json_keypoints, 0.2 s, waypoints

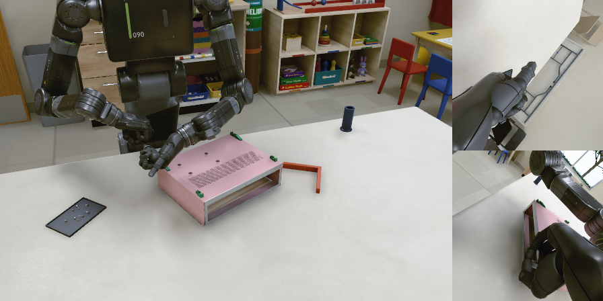R 241 -85 129, 2 17 -98, -9 98 17, 0, tips 18 39 106, 19 52 108, 6 45 63, -10 43 56, -22 42 51. L 430 -125 222, 1 -93 36, -36 33 87, 0, tips 66 -95 80, 22 -48 81, 5 -42 78, -11 -41 77, -30 -54 80. Base. Camera 1390 -193 792, -81 27 -52, 32 95 0
{"right": {"points": [238.9, -105.4, 246.8, 241.9, -94.3, 127.0, 240.2, -74.7, 130.4], "thumb": [18.5, 39.5, 106.3], "index": [19.5, 51.8, 108.3], "middle": [6.4, 44.7, 62.8], "ring": [-10.3, 42.7, 56.0], "little": [-21.7, 42.2, 50.9]}, "left": {"points": [428.0, -13.2, 178.1, 425.9, -121.8, 230.3, 433.2, -128.4, 212.8], "thumb": [66.1, -94.7, 79.5], "index": [21.8, -47.7, 81.3], "middle": [4.8, -42.3, 77.7], "ring": [-11.5, -41.2, 76.9], "little": [-30.1, -53.6, 79.9]}, "base": [0.0, 0.0, 0.000]}

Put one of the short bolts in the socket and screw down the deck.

{"right": {"points": [237.9, -102.3, 249.4, 242.1, -91.8, 129.5, 240.4, -71.9, 132.9], "thumb": [17.9, 43.6, 104.2], "index": [20.1, 47.8, 106.0], "middle": [6.3, 44.0, 63.3], "ring": [-10.6, 42.9, 55.8], "little": [-21.2, 42.2, 50.8]}, "left": {"points": [428.2, -12.4, 180.1, 425.0, -121.4, 231.0, 432.2, -128.0, 213.5], "thumb": [64.3, -95.4, 80.6], "index": [21.8, -46.7, 78.2], "middle": [4.9, -43.5, 74.9], "ring": [-11.5, -41.3, 74.9], "little": [-30.0, -53.9, 79.7]}, "base": [0.0, -0.2, 0.000]}
